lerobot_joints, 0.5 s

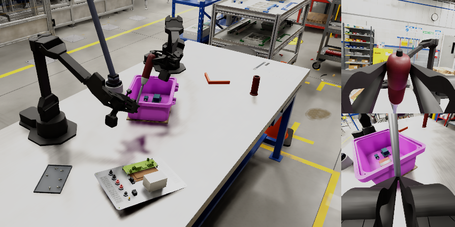R joints 12 0 127 68 63 66, 349 -235 135, -2 84 -55, 100 -2 -7, 2. L joints 52 36 64 115 48 66, 361 -139 322, -9 -98 19, -100 9 2, 35. Camera 1162 -1195 852, -47 72 -52, 83 56 3
{"right_j1.pos": 12.4, "right_j2.pos": 0.2, "right_j3.pos": 127.0, "right_j4.pos": 67.8, "right_j5.pos": 62.8, "right_j6.pos": 66.4, "right_grip.pos": 3, "left_j1.pos": 52.1, "left_j2.pos": 35.8, "left_j3.pos": 64.5, "left_j4.pos": 115.4, "left_j5.pos": 47.7, "left_j6.pos": 66.3, "left_grip.pos": 53}

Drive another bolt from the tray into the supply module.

{"right_j1.pos": 12.6, "right_j2.pos": -0.3, "right_j3.pos": 126.9, "right_j4.pos": 68.4, "right_j5.pos": 62.9, "right_j6.pos": 66.4, "right_grip.pos": 27, "left_j1.pos": 52.2, "left_j2.pos": 35.9, "left_j3.pos": 64.5, "left_j4.pos": 114.6, "left_j5.pos": 47.5, "left_j6.pos": 66.4, "left_grip.pos": 38}
